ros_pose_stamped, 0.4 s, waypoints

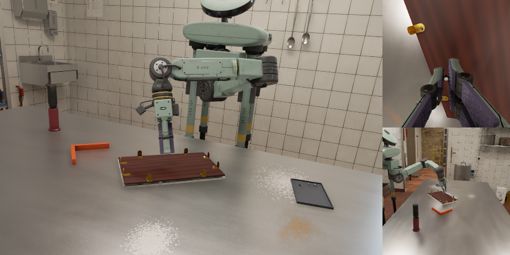R 740 5 84, 25 26 -93, -87 -36 -33, 6. Base. Camera 1493 331 403, -91 -30 -29, -34 94 8
pose: {position: {x: 0.7395, y: 0.0046, z: 0.0843}, orientation: {x: -0.824, y: 0.535, z: -0.033, w: 0.181}}
gripper: {position: 0.0059}
base: {forward: 0.0000, left: 0.0000, turn_left: 0.000}

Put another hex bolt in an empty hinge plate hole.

pose: {position: {x: 0.7286, y: 0.0725, z: 0.0805}, orientation: {x: -0.707, y: 0.703, z: -0.001, w: 0.085}}
gripper: {position: 0.0005}
base: {forward: -0.0001, left: 0.0000, turn_left: 0.000}
